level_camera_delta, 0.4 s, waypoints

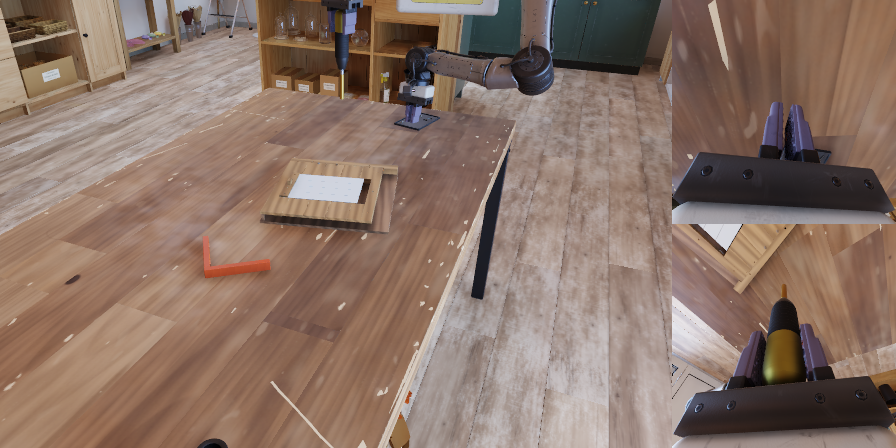R 15 274 1435, 0 100 -1, -72 1 69, 36. L 234 572 1599, -10 99 -13, -82 0 57, 7. Base. Camera 650, 0 51 86, 100 0 0

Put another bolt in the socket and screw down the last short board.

R500499500500500500465 L500500501500500500501 B398519437
